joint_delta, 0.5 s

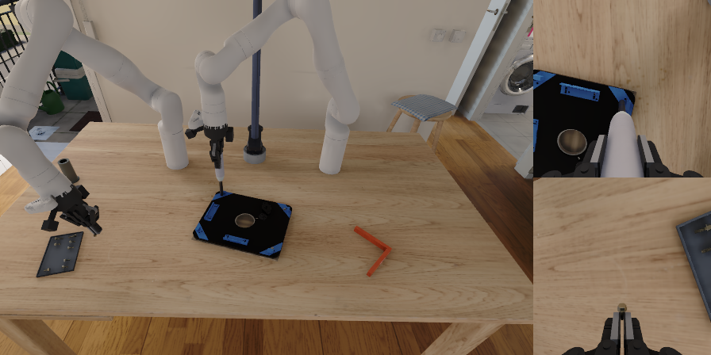R joints -39 41 -16 95 -10 52 25, 502 -461 95, 4 34 -94, -13 -93 -34, 3. L joints 63 31 -2 87 1 62 27, 276 -114 189, 0 0 -100, -100 4 0, 30. Camera 1072 28 783, -77 2 -64, 0 100 4

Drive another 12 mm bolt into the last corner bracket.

R428511403543499490697497 L498502499507499490501471
